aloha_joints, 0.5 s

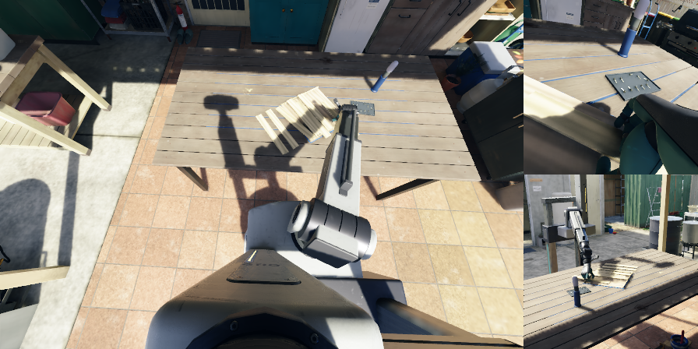R joints 22 70 174 -13 -34 52, 736 -272 9, 24 22 -94, 52 -85 -7, 25, tips 16 17 107, 16 78 105, 6 36 86, -8 32 78, -18 32 70. Torso joints 690. Base. Camera 10 172 884, 36 1 -93, 3 -100 0
[0.383, 1.213, 0.174, -0.223, -0.587, 0.912, 0.27, 0.016, 0.017, 0.107, 0.016, 0.078, 0.105, 0.006, 0.036, 0.086, -0.008, 0.032, 0.078, -0.018, 0.032, 0.070, 0.690, 0.000, 0.000, 0.000]

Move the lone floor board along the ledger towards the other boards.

[0.382, 1.212, 0.174, -0.225, -0.586, 0.913, 0.16, 0.017, 0.025, 0.104, 0.017, 0.072, 0.105, 0.006, 0.036, 0.086, -0.008, 0.031, 0.077, -0.018, 0.032, 0.071, 0.690, 0.000, 0.000, 0.000]
